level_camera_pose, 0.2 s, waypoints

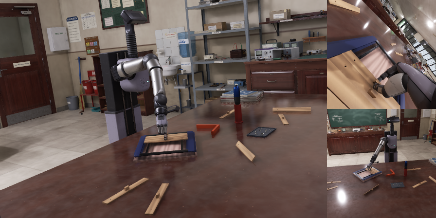R -45 488 1657, 0 100 -7, -6 -7 -100, 0, tips 13 31 103, 13 49 105, 5 37 53, -9 37 46. Base. Camera 526, -2 20 98, 99 11 0
R489622664500600493494493400000t500500500i500500500m500500500r500500500 B500500500

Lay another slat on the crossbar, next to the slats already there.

R489621664500600493494493400008t500493500i500503500
